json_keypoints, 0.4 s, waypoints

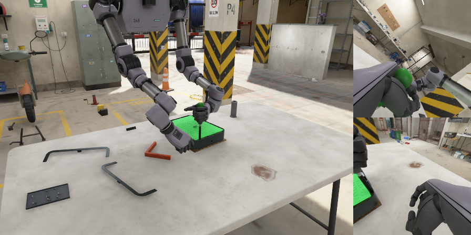R 510 -81 91, -40 32 -86, 83 52 -19, 1, tips 15 35 109, 22 58 110, 5 44 74, -11 40 66, -27 38 60. L 439 5 227, -22 -98 4, -98 22 -3, 0, tips 13 -25 123, 19 -30 116, 5 -43 77, -11 -39 75, -27 -36 72. Base. Camera 1349 -690 641, -77 53 -37, 57 82 -1
{"right": {"points": [557.6, -120.1, 194.1, 501.1, -87.0, 93.0, 518.9, -75.9, 88.9], "thumb": [15.4, 34.7, 108.6], "index": [21.9, 58.2, 109.6], "middle": [5.0, 43.8, 74.0], "ring": [-11.3, 40.1, 66.2], "little": [-27.0, 37.5, 59.7]}, "left": {"points": [464.6, 121.9, 222.3, 428.9, 7.0, 227.2, 448.4, 2.7, 227.8], "thumb": [13.2, -24.5, 123.3], "index": [19.1, -30.4, 115.9], "middle": [5.0, -43.5, 76.9], "ring": [-11.0, -39.0, 74.8], "little": [-26.6, -36.4, 72.3]}, "base": [0.0, 0.0, 0.000]}

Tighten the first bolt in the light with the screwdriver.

{"right": {"points": [557.6, -120.0, 194.2, 501.2, -86.9, 93.0, 519.0, -75.9, 88.9], "thumb": [15.5, 34.6, 108.9], "index": [22.1, 57.6, 109.7], "middle": [5.0, 43.8, 74.1], "ring": [-11.5, 39.6, 66.3], "little": [-27.3, 37.3, 59.0]}, "left": {"points": [464.7, 122.1, 222.8, 429.0, 7.2, 227.3, 448.5, 2.9, 227.8], "thumb": [18.1, -41.0, 118.8], "index": [18.1, -13.7, 101.0], "middle": [5.0, -42.7, 73.2], "ring": [-11.0, -40.2, 66.4], "little": [-27.6, -37.6, 59.3]}}
